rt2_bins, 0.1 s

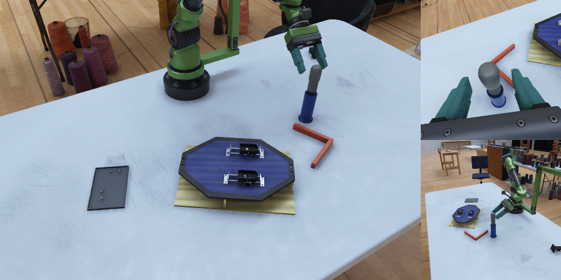R 342 262 189, 80 -15 -59, -19 -98 0, 64. Camera 1015 -469 768, -64 36 -68, 49 87 -1

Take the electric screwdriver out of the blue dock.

0 132 128 125 128 128 128 82
